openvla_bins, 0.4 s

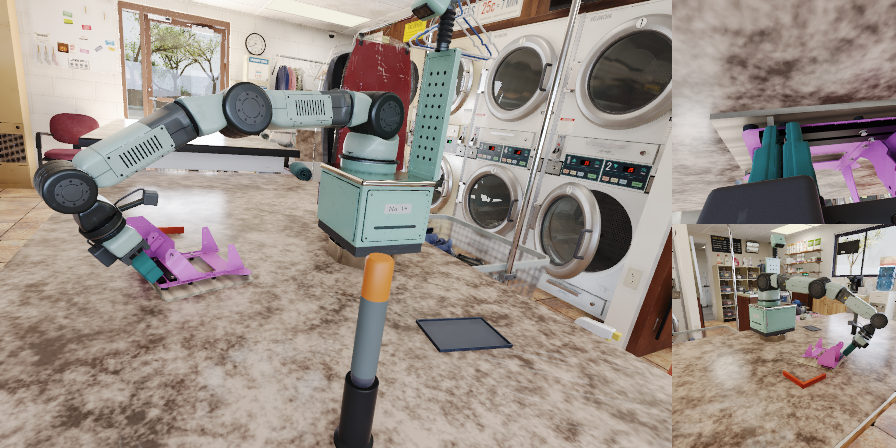R -362 97 723, 26 70 67, -79 -25 57, 6. Camera 371, 10 -95 -28

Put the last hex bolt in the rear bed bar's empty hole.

128 128 128 128 128 128 57
